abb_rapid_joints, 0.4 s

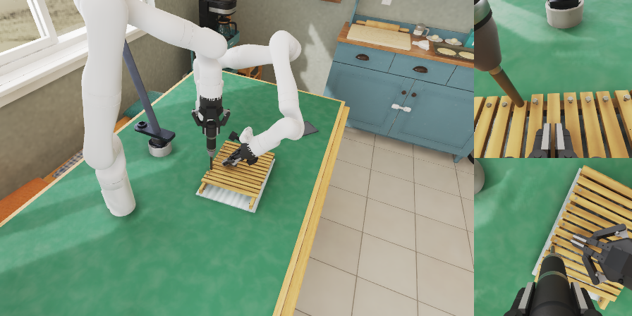R joints 24 14 -35 105 10 64 56, 283 -45 248, 0 -1 -100, 88 48 0, 36. L joints 11 65 -39 78 1 77 137, 334 -2 71, -70 -12 -70, -8 99 -10, 4. Camera 678 -801 889, -26 69 -67, 92 40 5
T_ROB_R: MoveAbsJ [24.0,14.3,-34.8,104.7,9.6,64.0,56.4], vmax, fine, tool0;
T_ROB_R: g_MoveTo 35.7;
T_ROB_L: MoveAbsJ [11.2,64.5,-39.0,77.7,0.8,76.8,136.7], vmax, fine, tool0;
T_ROB_L: g_MoveTo 3.7;

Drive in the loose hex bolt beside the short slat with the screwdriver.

T_ROB_R: MoveAbsJ [23.5,13.3,-35.0,103.3,8.6,66.0,57.3], vmax, fine, tool0;
T_ROB_R: g_MoveTo 25.9;
T_ROB_L: MoveAbsJ [11.2,64.9,-38.8,78.1,1.0,75.9,136.9], vmax, fine, tool0;
T_ROB_L: g_MoveTo 6.9;
